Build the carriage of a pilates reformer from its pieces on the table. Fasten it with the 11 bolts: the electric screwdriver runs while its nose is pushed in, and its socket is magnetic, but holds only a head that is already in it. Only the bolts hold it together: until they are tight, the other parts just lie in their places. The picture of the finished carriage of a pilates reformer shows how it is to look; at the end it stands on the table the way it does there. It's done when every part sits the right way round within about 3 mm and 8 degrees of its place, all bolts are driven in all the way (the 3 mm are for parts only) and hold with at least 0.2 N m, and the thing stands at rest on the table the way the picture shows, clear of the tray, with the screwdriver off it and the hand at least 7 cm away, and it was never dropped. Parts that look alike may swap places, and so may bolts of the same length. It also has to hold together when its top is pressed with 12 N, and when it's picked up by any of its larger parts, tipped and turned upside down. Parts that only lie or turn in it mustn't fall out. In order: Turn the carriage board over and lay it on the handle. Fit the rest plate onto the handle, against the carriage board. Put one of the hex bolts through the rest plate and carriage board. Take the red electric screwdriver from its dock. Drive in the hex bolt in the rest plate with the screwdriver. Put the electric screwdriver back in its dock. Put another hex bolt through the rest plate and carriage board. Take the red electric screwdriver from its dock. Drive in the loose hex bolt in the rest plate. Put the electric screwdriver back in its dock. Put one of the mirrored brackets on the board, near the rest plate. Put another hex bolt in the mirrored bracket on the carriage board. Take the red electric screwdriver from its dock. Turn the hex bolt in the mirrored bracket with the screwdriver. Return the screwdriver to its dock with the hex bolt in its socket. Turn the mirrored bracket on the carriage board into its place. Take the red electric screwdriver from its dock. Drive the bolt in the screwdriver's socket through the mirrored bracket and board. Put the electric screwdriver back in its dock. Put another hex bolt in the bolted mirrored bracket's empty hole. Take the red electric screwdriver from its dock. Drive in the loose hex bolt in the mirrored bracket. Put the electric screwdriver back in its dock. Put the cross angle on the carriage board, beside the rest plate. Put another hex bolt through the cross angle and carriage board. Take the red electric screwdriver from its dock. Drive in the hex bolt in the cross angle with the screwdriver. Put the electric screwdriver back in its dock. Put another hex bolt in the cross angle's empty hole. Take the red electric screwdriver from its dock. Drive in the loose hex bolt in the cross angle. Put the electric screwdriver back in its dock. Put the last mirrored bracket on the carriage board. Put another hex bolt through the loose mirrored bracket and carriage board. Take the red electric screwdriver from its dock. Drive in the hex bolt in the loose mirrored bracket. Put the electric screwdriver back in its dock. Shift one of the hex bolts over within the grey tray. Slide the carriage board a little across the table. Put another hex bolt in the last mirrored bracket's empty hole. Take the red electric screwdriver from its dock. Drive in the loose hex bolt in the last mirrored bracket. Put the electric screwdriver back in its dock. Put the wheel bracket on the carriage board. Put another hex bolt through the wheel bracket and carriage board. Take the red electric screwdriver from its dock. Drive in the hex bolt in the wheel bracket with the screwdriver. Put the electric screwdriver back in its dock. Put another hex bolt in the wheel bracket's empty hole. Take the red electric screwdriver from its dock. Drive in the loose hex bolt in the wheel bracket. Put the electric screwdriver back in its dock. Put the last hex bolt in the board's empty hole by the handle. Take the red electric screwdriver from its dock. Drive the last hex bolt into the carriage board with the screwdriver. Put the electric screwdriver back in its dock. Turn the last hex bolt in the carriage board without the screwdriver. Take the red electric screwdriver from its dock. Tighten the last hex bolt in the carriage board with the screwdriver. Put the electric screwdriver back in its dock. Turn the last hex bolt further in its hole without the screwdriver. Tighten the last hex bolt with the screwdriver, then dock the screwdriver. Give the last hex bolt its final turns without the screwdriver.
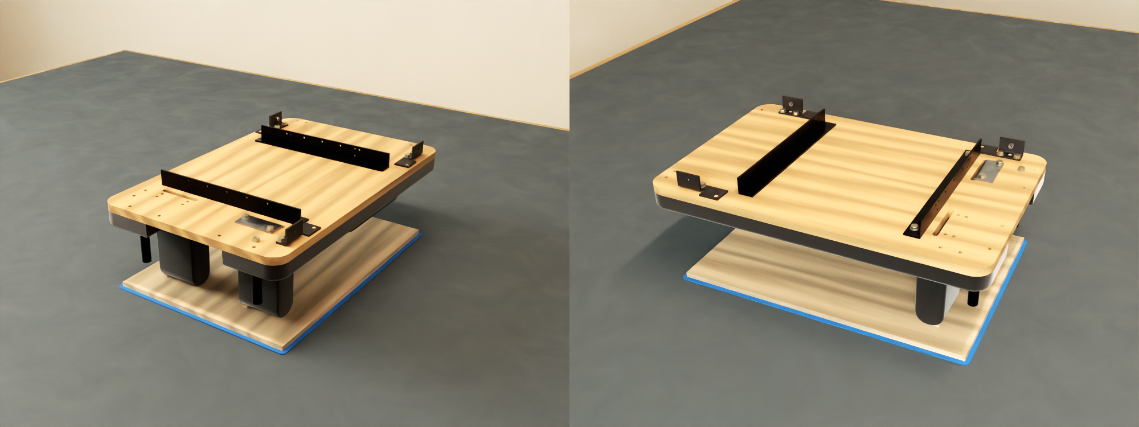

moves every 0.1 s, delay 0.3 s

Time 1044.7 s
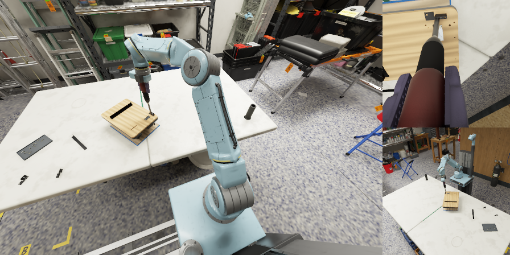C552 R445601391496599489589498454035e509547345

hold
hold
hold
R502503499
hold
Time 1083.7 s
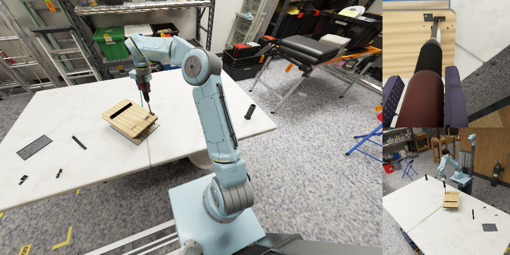C552 R446601392497599490593499463047e510547344

hold
hold
hold
hold
hold
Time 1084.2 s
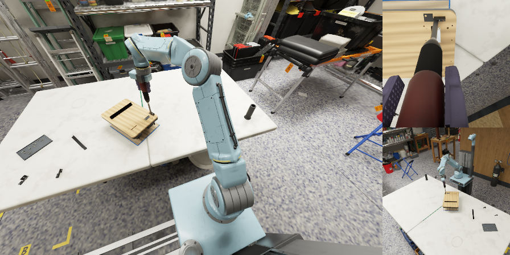C552 R446601392497599490593499463047e510547344

hold
hold
hold
hold
hold
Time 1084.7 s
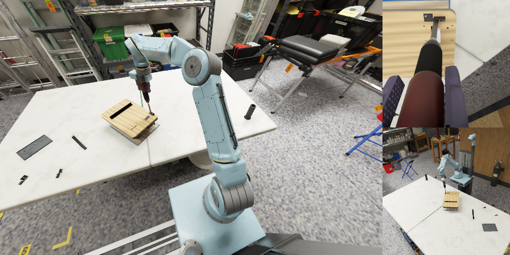C552 R446601392497599490593499463047e510547344

hold
hold
R499500499
R498500499
R498500499
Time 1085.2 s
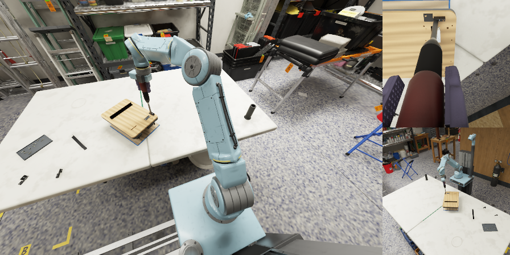C552 R446601392497599490593499463047e510547344

hold
R499500500500499500477
hold
R500500500
hold
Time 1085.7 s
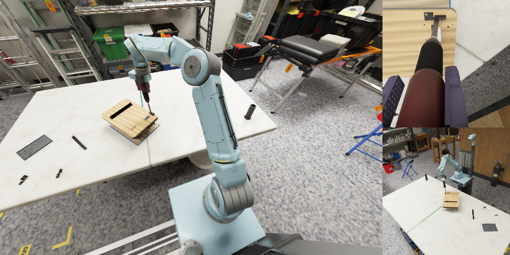C552 R446601391497599490593499463047e510547344

hold
hold
hold
hold
hold
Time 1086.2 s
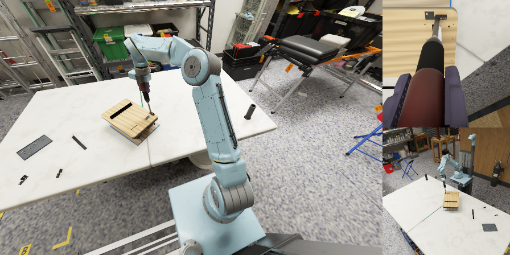C552 R445601391496599490593500463035e510547344

hold
hold
hold
hold
hold
